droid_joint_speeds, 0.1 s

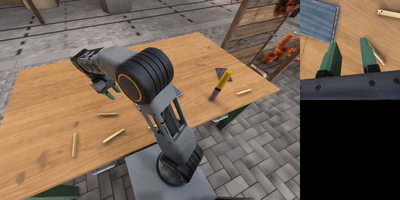R joints -27 23 91 -11 90 -4, 433 149 207, -28 -35 -89, -57 81 -14, 34. Torso joints 405. Base. Camera 9 138 665, 56 -23 -79, -38 -92 0

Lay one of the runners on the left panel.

[-0.27, 0.82, -0.46, -0.26, 0.21, -0.40, 0.63, 0.000, 0.000, 0.000, 0.00]
